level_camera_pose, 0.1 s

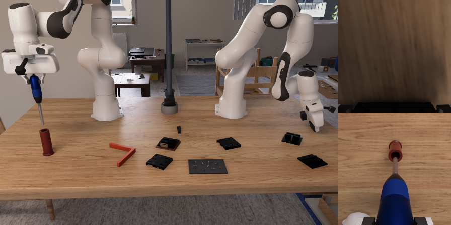R -531 302 1059, 0 100 0, -100 0 -3, 35. L 739 608 1293, 29 96 -4, -13 -1 -99, 77. Camera 631, 0 38 92, 100 0 0
R367576515500600500400500497035 L685652573529596496487499401077

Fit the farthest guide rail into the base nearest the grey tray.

R367575515500600500400500497000 L686652573519598496487499401074
